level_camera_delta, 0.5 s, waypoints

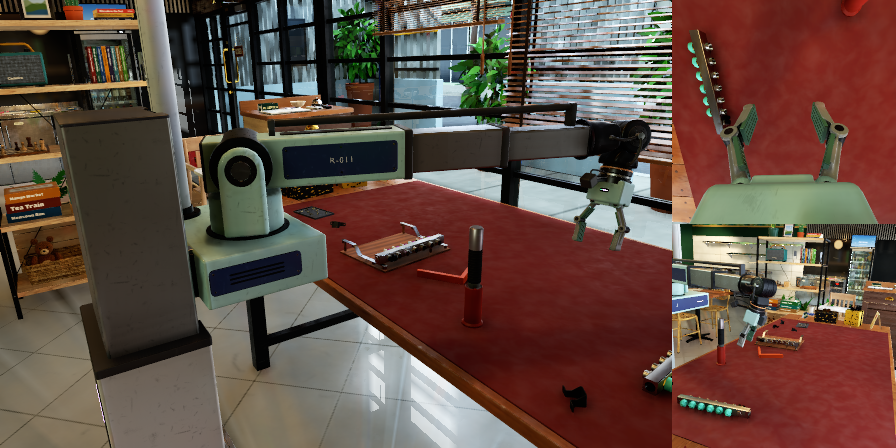R 543 398 1030, -25 95 -19, -57 1 82, 70. Base. Camera 593, -1 31 95, 100 4 0

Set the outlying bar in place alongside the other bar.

R562563387494497508500
